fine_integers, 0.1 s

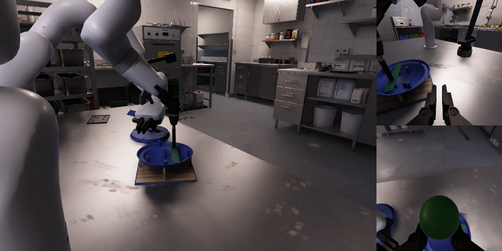R 430 -2 208, 69 -15 -71, -20 -98 1, 33. L 404 145 91, -68 -69 -24, -71 70 0, 10. Camera 101 -587 343, 54 79 -30, 83 -56 1
42971,-200,20813,28132,-2825,11627,3339,40380,14529,9124,7122,-17010,5554,1000

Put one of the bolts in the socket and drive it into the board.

43097,-438,20922,28151,-2860,11653,74,40381,14528,9127,7109,-16990,5560,1000
